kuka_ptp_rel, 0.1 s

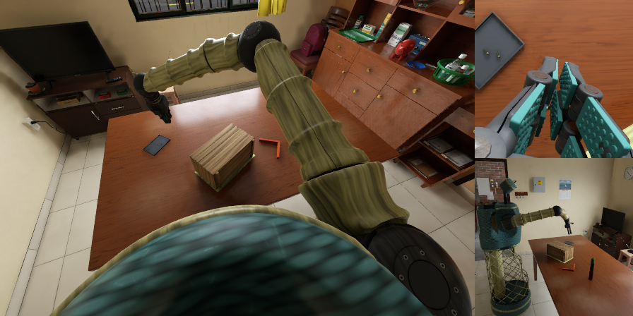R joints 104 3 59 73 -84 -63 83, 888 141 223, 27 -6 -96, -25 -97 -1, 6. Torso joints 728. Base. Head -16 54. Camera 121 -21 807, 56 -17 -81, -28 -96 0

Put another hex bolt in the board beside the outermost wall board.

PTP_REL {A1 0.56, A2 1.91, A3 0.37, A4 0.37, A5 2.63, A6 -1.39, A7 -0.30}
GRIP(0.5)
